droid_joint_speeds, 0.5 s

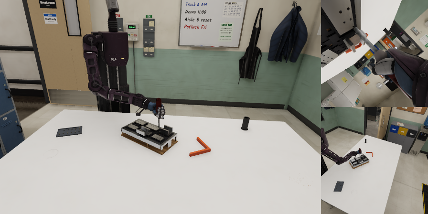R joints 40 9 -75 73 -42 -26 -9, 588 110 171, 100 -4 -9, 2 97 -23, 0, tips 31 52 87, 16 28 63, 5 28 64, -7 22 61, -18 23 61. Torso joints 775. Base. Camera 1461 -366 671, -81 43 -41, 46 89 2

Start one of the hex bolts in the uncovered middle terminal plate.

[-0.01, 0.00, 0.00, 0.00, -0.02, 0.00, 0.01, 1.00, 0.000, 0.000, 0.000, 0.000, -0.002, -0.002, 0.000, 0.000, 0.000, -0.001, -0.002, -0.002, 0.000, 0.000, 0.000, 0.000, 0.000, 0.000, 0.000]
